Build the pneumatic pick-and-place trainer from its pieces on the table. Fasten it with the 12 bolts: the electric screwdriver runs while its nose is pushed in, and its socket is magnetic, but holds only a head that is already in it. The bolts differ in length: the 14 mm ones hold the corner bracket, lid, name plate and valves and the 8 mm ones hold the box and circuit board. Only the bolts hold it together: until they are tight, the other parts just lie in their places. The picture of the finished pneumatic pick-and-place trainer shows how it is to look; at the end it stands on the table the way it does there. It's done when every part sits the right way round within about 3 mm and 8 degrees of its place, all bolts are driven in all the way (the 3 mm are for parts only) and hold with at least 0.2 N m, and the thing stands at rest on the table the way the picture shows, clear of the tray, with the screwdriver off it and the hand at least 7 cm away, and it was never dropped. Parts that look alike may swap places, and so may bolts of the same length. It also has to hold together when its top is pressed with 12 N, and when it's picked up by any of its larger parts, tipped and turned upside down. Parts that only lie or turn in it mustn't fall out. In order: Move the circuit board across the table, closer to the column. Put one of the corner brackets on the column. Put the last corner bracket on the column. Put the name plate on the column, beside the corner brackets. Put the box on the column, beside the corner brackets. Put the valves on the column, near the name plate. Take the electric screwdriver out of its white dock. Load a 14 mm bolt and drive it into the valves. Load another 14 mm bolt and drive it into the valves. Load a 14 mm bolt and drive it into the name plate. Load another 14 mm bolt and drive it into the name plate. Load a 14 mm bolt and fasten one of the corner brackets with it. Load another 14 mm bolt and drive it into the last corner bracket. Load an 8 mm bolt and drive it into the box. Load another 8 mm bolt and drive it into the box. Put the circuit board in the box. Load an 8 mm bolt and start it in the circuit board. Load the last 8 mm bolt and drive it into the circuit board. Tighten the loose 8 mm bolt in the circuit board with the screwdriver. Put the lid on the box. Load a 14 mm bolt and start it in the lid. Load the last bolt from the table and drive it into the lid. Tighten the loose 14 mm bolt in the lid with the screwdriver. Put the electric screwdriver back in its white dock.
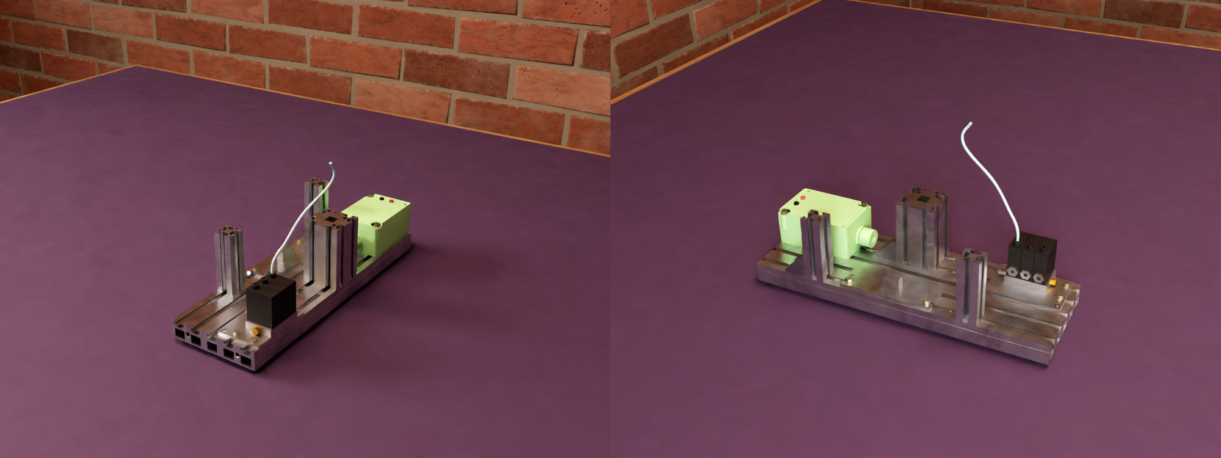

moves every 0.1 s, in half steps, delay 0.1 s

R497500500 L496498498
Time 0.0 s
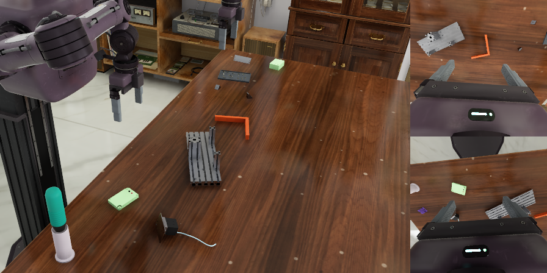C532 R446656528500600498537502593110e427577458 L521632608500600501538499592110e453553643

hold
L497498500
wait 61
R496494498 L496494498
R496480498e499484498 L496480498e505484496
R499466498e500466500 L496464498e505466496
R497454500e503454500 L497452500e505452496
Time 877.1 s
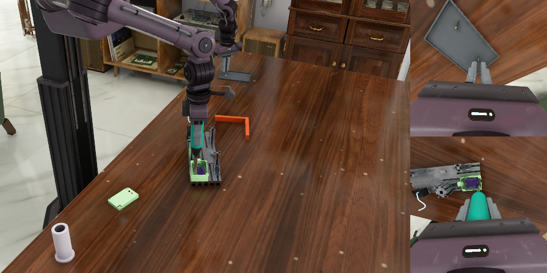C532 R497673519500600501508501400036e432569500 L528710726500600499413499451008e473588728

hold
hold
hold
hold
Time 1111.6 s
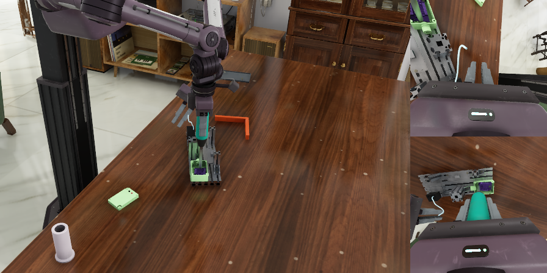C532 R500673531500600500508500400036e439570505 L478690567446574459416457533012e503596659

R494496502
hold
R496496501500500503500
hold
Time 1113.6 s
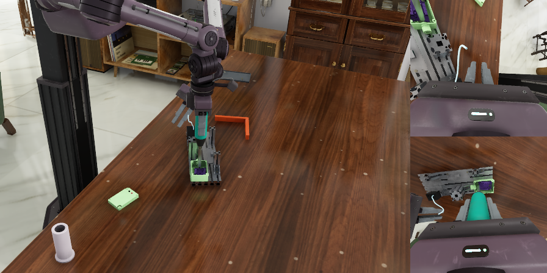C532 R500673531501600500508500400036e438570504 L478690567446574459416457533012e503596659

hold
hold
hold
hold
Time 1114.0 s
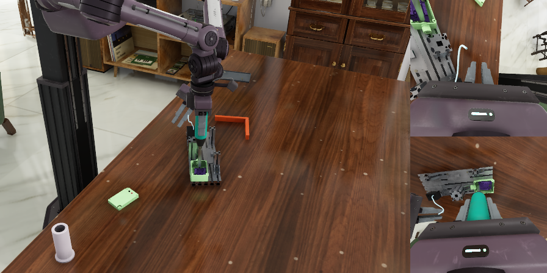C532 R500673531501600500508500400036e438570504 L478690567446574459416457533012e503596659

hold
hold
hold
hold
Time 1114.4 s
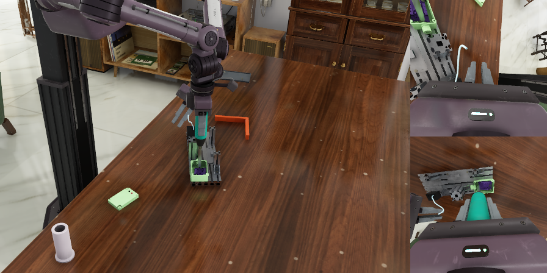C532 R500673531501600500508500400036e438570504 L478690567446574459416457533012e503596659

hold
hold
hold
hold
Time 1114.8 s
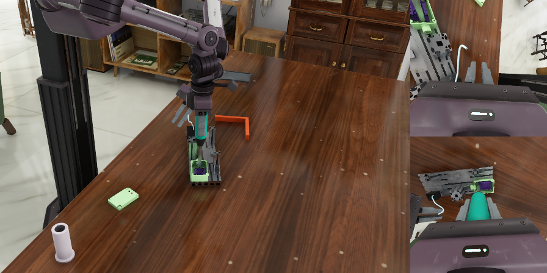C532 R500673531501600500508500400036e438570504 L478690567446574459416457533012e503596659

hold
hold
hold
hold
hold
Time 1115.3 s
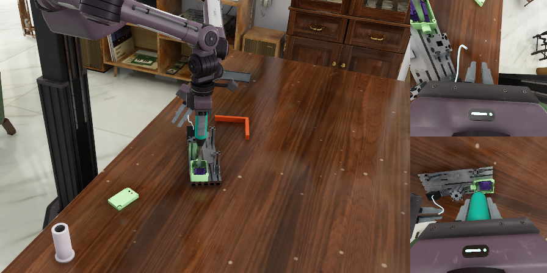C532 R500673531501600500508500400036e438570504 L478690567446574459416457533012e503596659

hold
hold
hold
hold
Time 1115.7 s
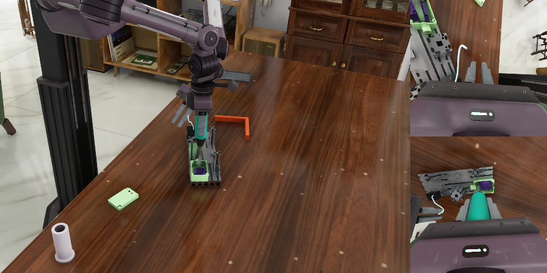C532 R500673531501600500508500400036e438570504 L478690567446574459416457533012e503596659

hold
hold
hold
hold
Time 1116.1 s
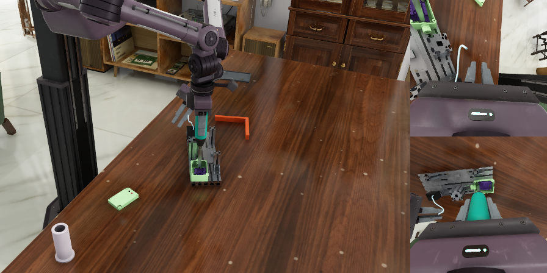C532 R500673531501600500508500400036e438570504 L478690567446574459416457533012e503596659

hold
hold
hold
hold
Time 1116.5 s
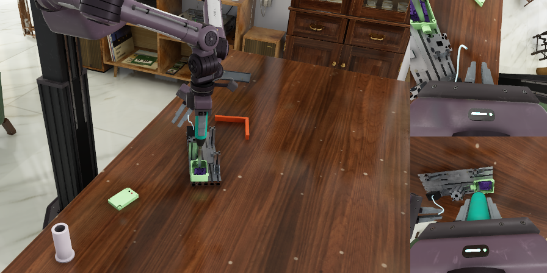C532 R500673531501600500508500400036e438570504 L478690567446574459416457533012e503596659

hold
hold
hold
hold
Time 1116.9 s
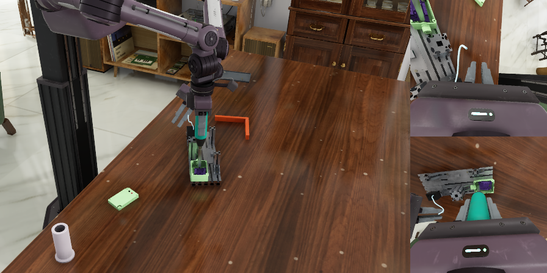C532 R500673531501600500508500400036e438570504 L478690567446574459416457533012e503596659

hold
hold
hold
hold
